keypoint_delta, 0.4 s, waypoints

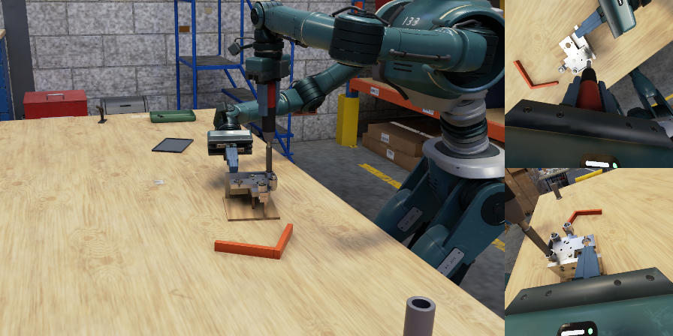R -40 422 1308, 13 37 -92, -99 0 -13, 0. L 40 276 1291, 2 100 2, 62 -3 78, 31. Base. Camera 1267, 0 31 95, 100 -1 0

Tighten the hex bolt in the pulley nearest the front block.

R499504500502502502502502501 L506500502476501475514499523 B500500500
